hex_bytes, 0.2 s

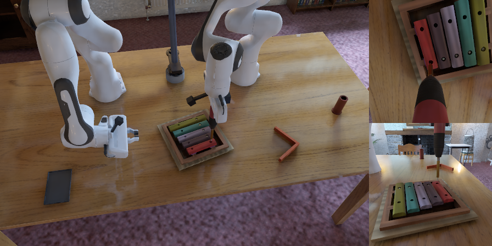R -200 1020 785, 98 15 16, 16 0 -99, 16. L 116 890 808, 0 100 0, -16 0 99, 35. Camera 1137, 0 77 64, 100 0 0

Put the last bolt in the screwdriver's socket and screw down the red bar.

800800800800800800CDE80080585B800800800AF1
